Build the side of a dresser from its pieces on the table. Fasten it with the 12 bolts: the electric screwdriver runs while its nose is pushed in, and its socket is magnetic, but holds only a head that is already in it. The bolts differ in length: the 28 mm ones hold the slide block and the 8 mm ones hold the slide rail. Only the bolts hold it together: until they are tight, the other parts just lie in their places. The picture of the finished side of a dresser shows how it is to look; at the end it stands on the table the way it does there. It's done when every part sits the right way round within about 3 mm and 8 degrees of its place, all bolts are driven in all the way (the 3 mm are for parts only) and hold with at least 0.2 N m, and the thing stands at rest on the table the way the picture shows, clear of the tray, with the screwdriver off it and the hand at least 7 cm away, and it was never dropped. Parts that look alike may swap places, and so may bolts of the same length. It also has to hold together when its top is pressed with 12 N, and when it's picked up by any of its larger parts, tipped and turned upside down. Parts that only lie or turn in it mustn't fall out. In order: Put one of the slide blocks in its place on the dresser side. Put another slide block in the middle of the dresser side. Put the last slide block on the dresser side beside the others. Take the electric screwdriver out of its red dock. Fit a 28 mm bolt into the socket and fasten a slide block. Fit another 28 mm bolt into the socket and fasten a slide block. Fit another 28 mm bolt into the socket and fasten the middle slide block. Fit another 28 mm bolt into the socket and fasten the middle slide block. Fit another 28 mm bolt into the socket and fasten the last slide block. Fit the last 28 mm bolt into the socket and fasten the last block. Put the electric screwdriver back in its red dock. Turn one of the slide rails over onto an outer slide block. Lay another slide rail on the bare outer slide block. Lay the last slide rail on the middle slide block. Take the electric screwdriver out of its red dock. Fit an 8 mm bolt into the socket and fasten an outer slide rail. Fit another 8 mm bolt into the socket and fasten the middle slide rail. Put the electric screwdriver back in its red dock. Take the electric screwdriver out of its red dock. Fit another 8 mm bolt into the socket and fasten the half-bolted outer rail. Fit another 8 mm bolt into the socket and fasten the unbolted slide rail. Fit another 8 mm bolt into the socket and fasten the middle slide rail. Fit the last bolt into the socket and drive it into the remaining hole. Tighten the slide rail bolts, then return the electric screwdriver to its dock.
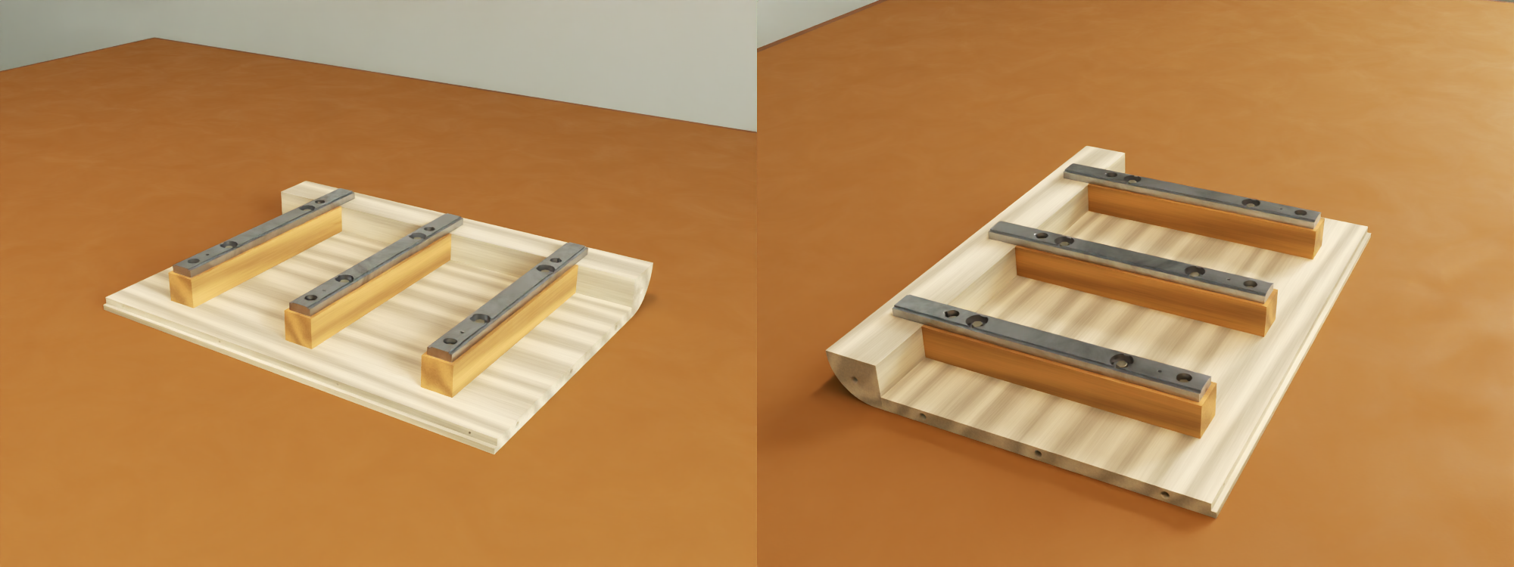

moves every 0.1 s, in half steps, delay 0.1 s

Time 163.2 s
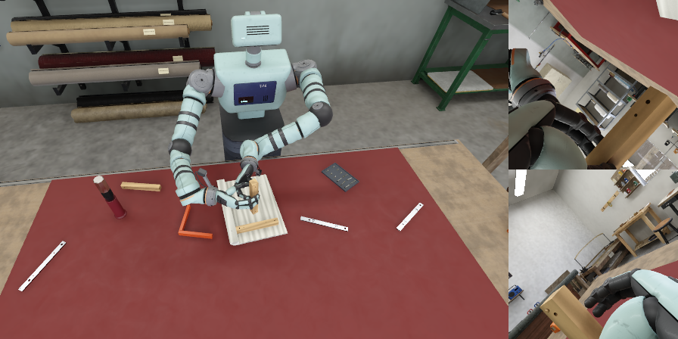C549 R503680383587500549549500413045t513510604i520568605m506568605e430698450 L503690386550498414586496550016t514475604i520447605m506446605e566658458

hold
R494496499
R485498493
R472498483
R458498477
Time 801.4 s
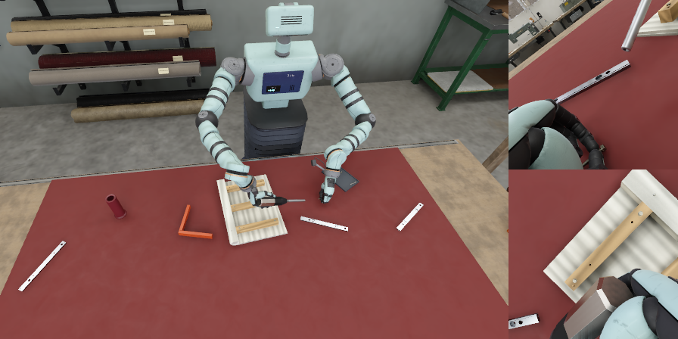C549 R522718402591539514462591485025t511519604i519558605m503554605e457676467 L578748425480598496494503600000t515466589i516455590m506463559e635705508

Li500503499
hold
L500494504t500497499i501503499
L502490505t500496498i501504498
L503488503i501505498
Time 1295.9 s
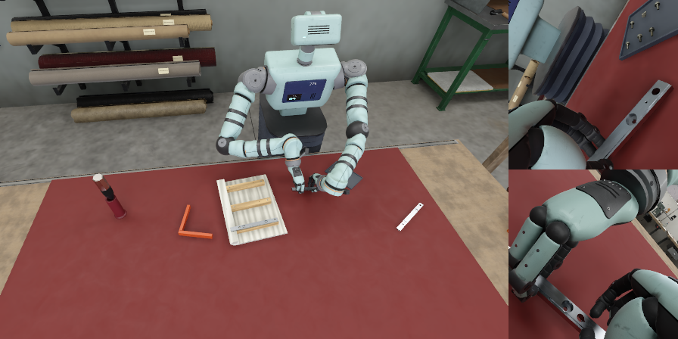C549 R552739431500600497526497403008t514526590i515554592m505538553e474711472 L569741434478597505515509401011t513470603i519446605m505446605e612690472

Rm500498506
Rt500496500m500499506
Rt500498500m500500505
hold
Rm500500502
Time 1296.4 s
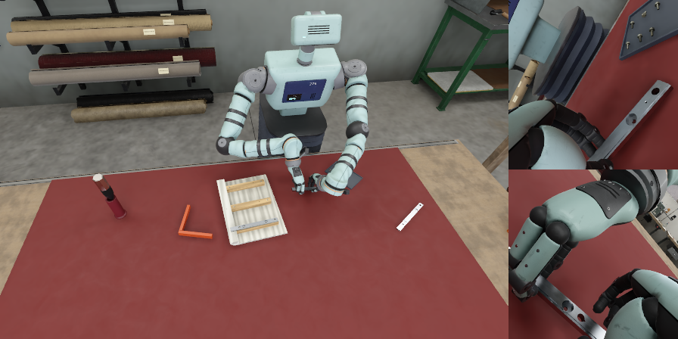C549 R552739431500600497526497403018t513519591i514561592m505537560e474711472 L569741434478597505515509401011t513470603i519446605m505446605e612690472

hold
Rm500500501
hold
hold
hold
hold
hold
hold
Lm500507497
hold
hold
hold
hold
hold
hold
hold
Lt502484494
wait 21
R501496503
R500486504
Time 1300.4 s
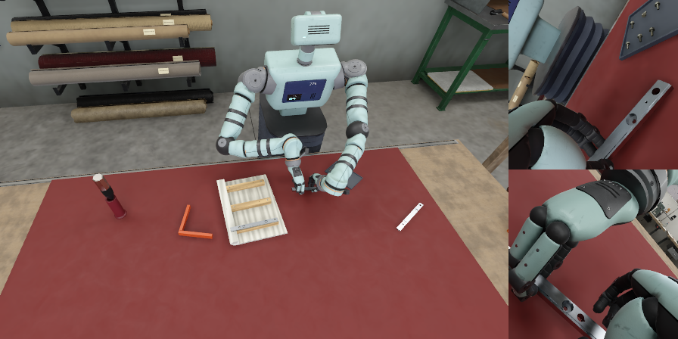C549 R552739431500600497526497403018t513518591i514561592m505537562e474711472 L569741434478597505515509401011t514470604i519446605m506446605e612690472

R500474504
R500458504
R500442504
R499430502
R499422502
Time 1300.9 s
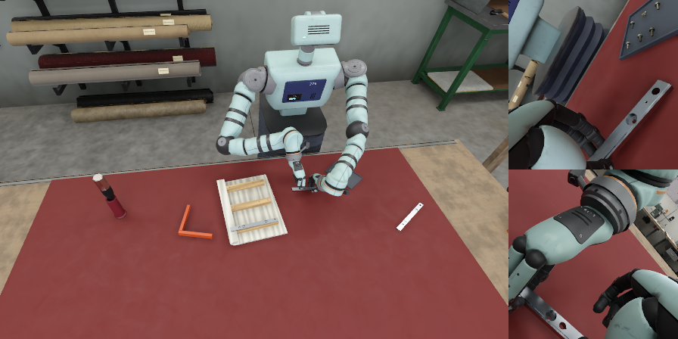C549 R552729432501600497526497403018t513518591i514561592m505537562e474709469 L569741434478597505515509401011t514470604i519446605m506446605e612690472

R501412503
R503404503
R501400503
R501398503 L503494503
R499398502 L503490503
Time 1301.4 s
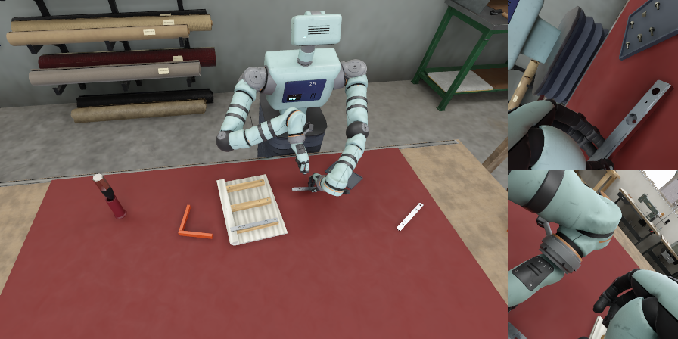C549 R551705432501600497526497403018t513518591i514561592m505537562e477694460 L569741434478597505515509401011t514470604i519446605m506446605e612690472

R499398502 L501484503
R501396503e509412480 L501466503
R505394504 L499446506
R505396502 L486438516500498496500
R503396499e513424495 L470436528503498488500
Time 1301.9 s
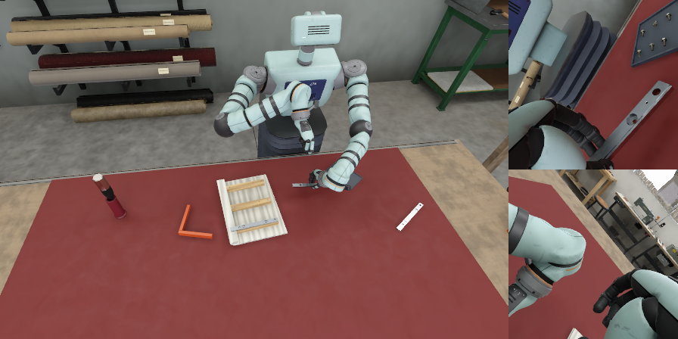C549 R552677432500600497526497403018t513518591i514561592m505537562e478668453 L569733435478598505515508401011t514470604i519446605m506446605e615688471

R500398500 L451446540504496482500
R495404502 L443456544505494478500
R475426502500498500500e491462509 L452462538504496482500e460482502
R462454502500494500500 L471472524503498488500e466502507
R472478503 L490486513502498496500t501484493
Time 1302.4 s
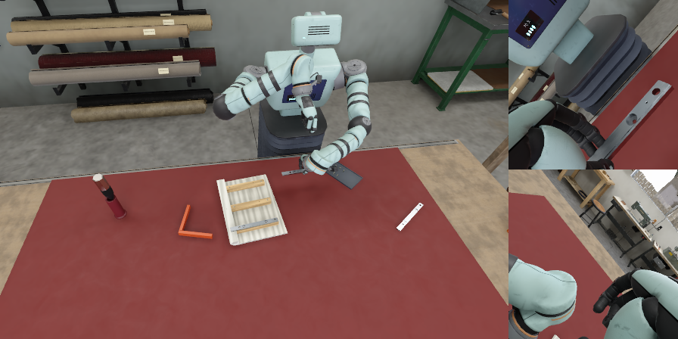C549 R548654431500600498527498404018t513518591i514561592m505537562e478648454 L557720444494600507520508402011t514470604i519446605m506446605e611681469

hold
hold
L504498502
Lt501484494
hold
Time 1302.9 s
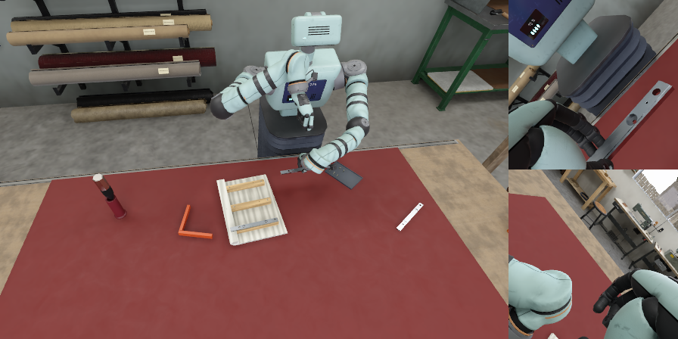C549 R546652431500600498528498404018t513518591i514561592m505537562e476648455 L557720444495600507521508403011t514470603i519446605m506446605e610683469

hold
hold
hold
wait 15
Lt502484493
hold
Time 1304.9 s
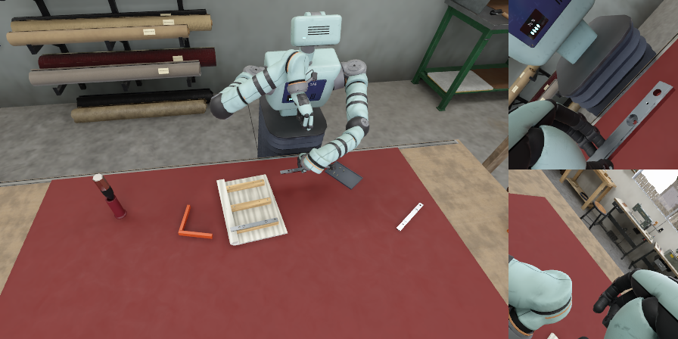C549 R546653431500600498528498404018t513518591i514561592m505537562e476648455 L556720444495600507521508403011t513470603i519446605m506446605e610683469

hold
Lt502484494
hold
hold
hold
hold
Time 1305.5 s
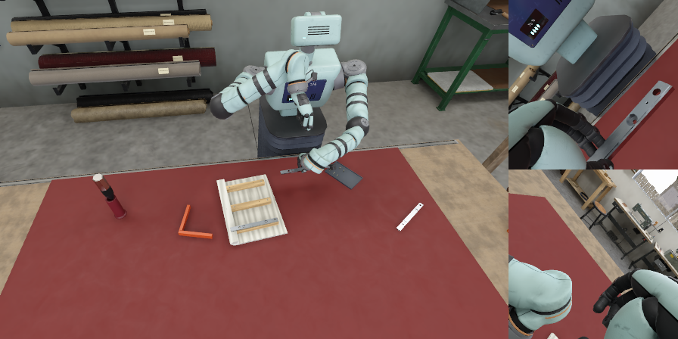C549 R546653431500600498528498404018t513518591i514561592m505537562e476648455 L556720444495600507521508403011t514470603i519446605m506447605e610683469

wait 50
R497498503 L500498504
R488502501 L499504506
R471508500500496500500 L497512507499498497500e492500503
R452516498500494500500 L494520508497498497500
R435524499502494501500 L491522509497498497500
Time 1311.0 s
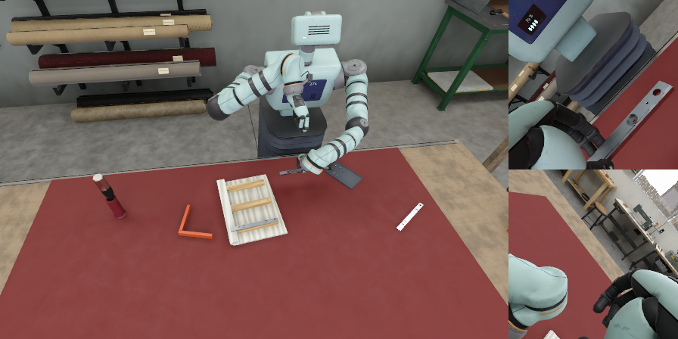C549 R541654431501600497530497405018t513518591i514561592m505537562e473651456 L556723445496600507522507403011t514470603i519446605m506447604e609683470

R422530498502492501500e443562525 L491522509497498497500
R417532495502490501500 L494514508
R415532494501490503500e445568534 L499506506
R416532497501492503500 L503502503
R418532498503492503500e458566540
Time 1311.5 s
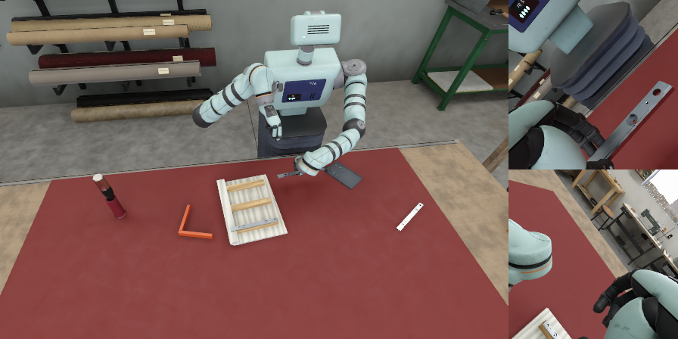C549 R518664429501600498538498408018t513518591i514561592m505537562e456666464 L554728446498600505523506403011t514470603i519446605m506447604e608686471

R415532499503492503500
R415532499501492503500
R419532499501492503500e480562535
R430534499502492501500
R448540498502494501500
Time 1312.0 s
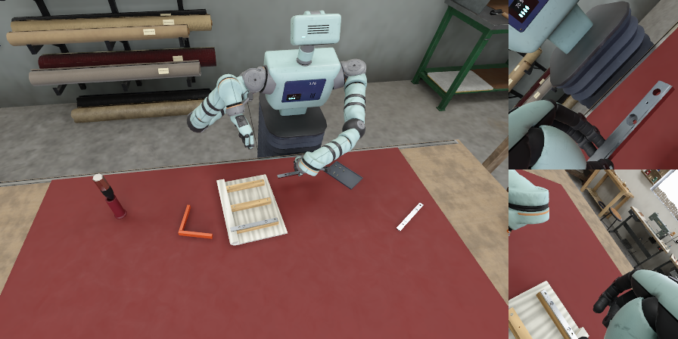C549 R495673429501600499546499411018t513518591i514561592m505537562e446683476 L554728446498600505523506403011t514470603i519446605m506447604e608687471

R470540499
R486540502501498503500
R497538503e504532515
R501530503
R504520502
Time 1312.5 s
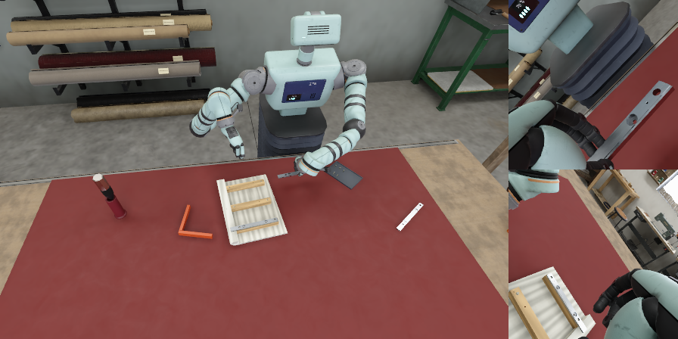C549 R489686428500600500548500412018t513518591i514561592m505537562e446697484 L554728446498600505523506403011t514470603i519446605m506447604e608687471

R502512501
hold
hold
hold
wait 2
B500498500
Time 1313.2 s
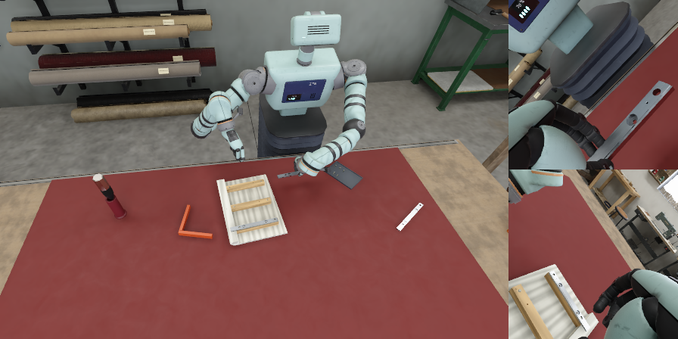C549 R489688428500600500548500412018t513518591i514561592m505537562e447699484 L554728446498600505523506403011t514470603i519446605m506447604e608687471

B500491500
B500479500
B500466499
B500455499
B500446499
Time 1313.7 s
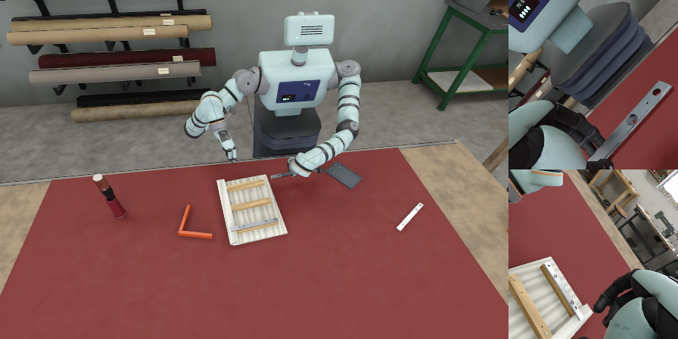C549 R479687427499600500548500412018t513518591i514561592m505537562e438699483 L544728445497600505522506403011t514470603i519446605m506447604e599687469

B501441499
B501439499
B500439499
B500443499
B500450499
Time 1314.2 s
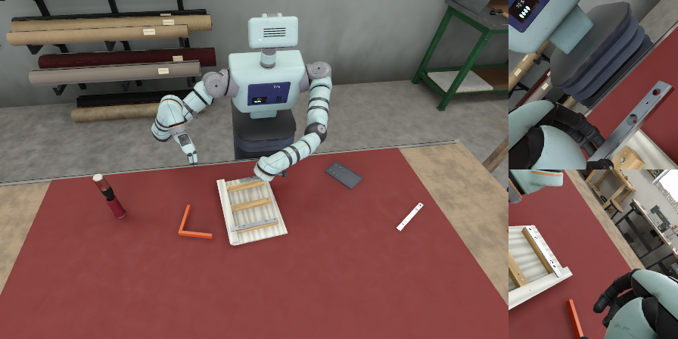C549 R445688422500600500547500412018t513518591i514561592m505537562e406699479 L510728439498600505522506403011t514470603i519446605m506447604e568687464

B500459499
B500471499
B501485500
hold
hold
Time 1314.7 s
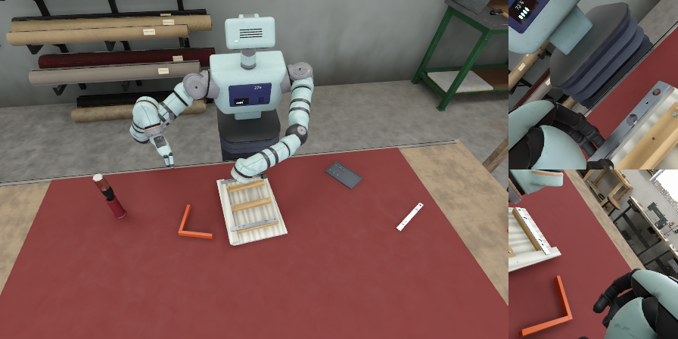C549 R428688419500600500547500412018t513518591i514561592m505537562e387698476 L493728437498600505522506403011t514470603i519446605m506447604e549687461

Lm499506498
hold
L494496504
hold
Lm500507497
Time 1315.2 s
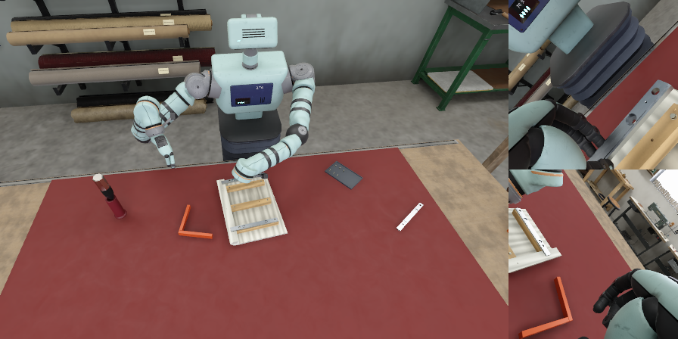C549 R429688420500600500547500412018t513518591i514561592m505537562e387699476 L494728437498600505522506403011t514470603i519446605m505446605e548687461

hold
hold
hold
hold
hold
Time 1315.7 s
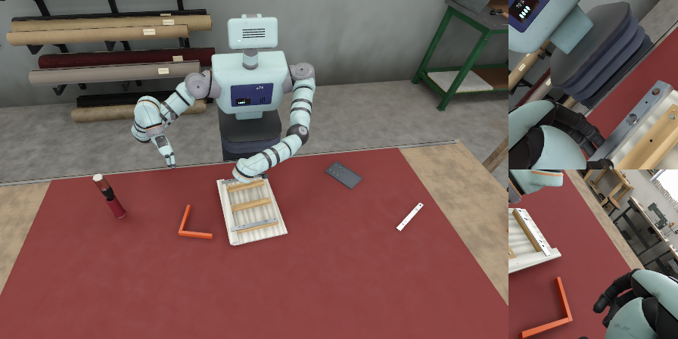C549 R429687420500600500547500412018t513518591i514561592m505537562e387699476 L494728437498600505522506403011t514470603i519446605m505446605e549687461

hold
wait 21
Lt501484493
hold
hold
Lt501484494
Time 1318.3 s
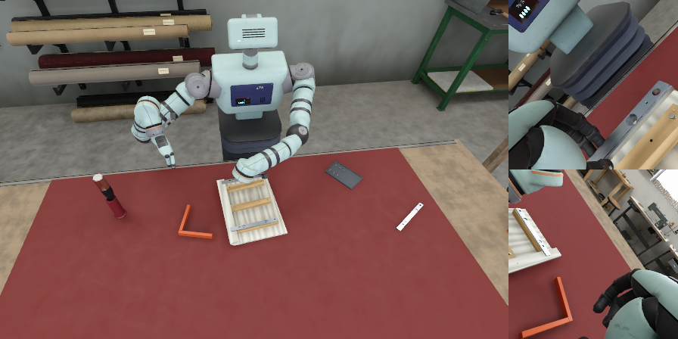C549 R429687419500600500547500412018t513518591i514561592m505537562e387699476 L494728437498600505522506403011t513470603i519446605m505446605e549687461

hold
hold
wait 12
Lt502484493
hold
hold
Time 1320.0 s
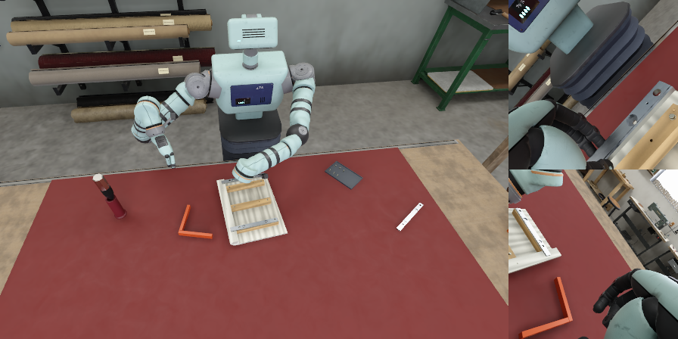C549 R429687419500600500547500412018t513518591i514561592m505537562e387699476 L494728437498600505522506403011t513470603i519446605m505446605e549687461

Lt502484494
hold
hold
hold
hold
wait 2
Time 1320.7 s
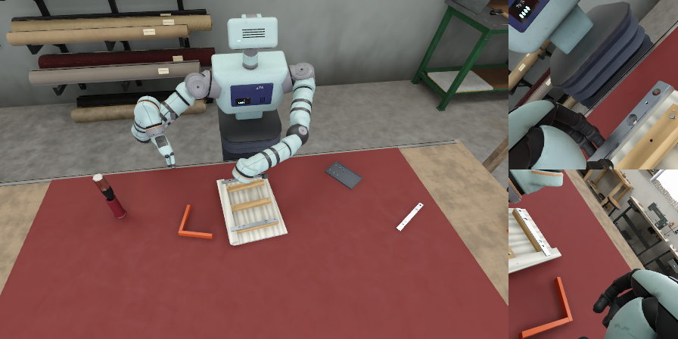C549 R429687419500600500547500412018t513518591i514561592m505537562e387699476 L494728437498600505522506403011t513470603i519446605m505446605e549687461

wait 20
L503500503
L501506503
L499512502
L499520502
L499522502499498502500
L499522502
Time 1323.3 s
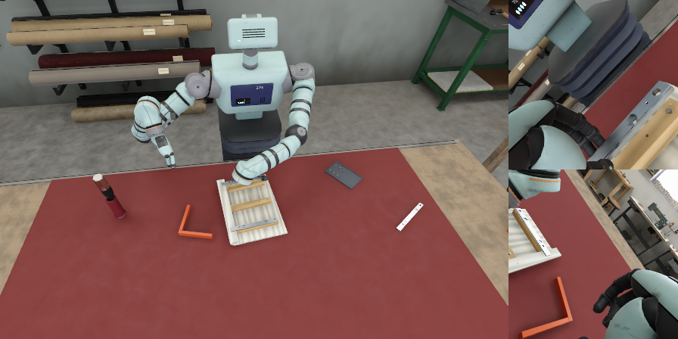C549 R429687420500600500547500412018t513518591i514561592m505537562e387699476 L494731437498600506522506403011t513470603i519446605m505446605e547689462

L501516503
L501508503
hold
hold
hold
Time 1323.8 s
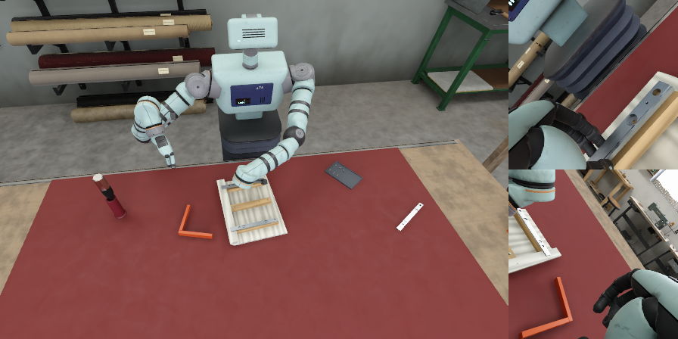C549 R429687420500600500547500412018t513518591i514561592m505537562e387699476 L493736437497600505523506403011t513470603i519446605m505446605e546691463

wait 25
L501498503
hold
L502498505
L502498505
L503498503501500503500
